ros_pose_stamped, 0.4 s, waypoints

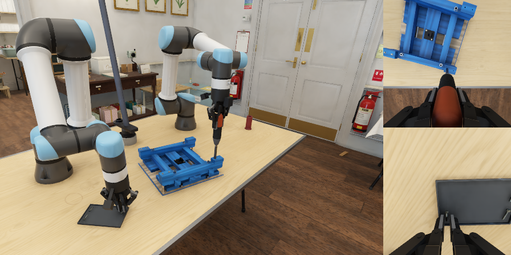R 480 -340 34, -11 13 -99, -80 -61 1, 10. L 560 92 263, 2 0 -100, 0 100 0, 36. Camera 1106 -685 624, -62 69 -38, 73 68 4
right_pose: {position: {x: 0.4796, y: -0.3405, z: 0.0340}, orientation: {x: -0.893, y: 0.442, z: 0.079, w: 0.035}}
right_gripper: {position: 0.0100}
left_pose: {position: {x: 0.5597, y: 0.0921, z: 0.2628}, orientation: {x: 0.000, y: 1.000, z: 0.000, w: 0.008}}
left_gripper: {position: 0.0362}

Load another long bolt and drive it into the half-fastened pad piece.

right_pose: {position: {x: 0.4752, y: -0.3436, z: 0.0313}, orientation: {x: -0.884, y: 0.459, z: 0.079, w: 0.036}}
left_pose: {position: {x: 0.5594, y: 0.0922, z: 0.2579}, orientation: {x: 0.000, y: 1.000, z: 0.001, w: 0.009}}
left_gripper: {position: 0.0009}
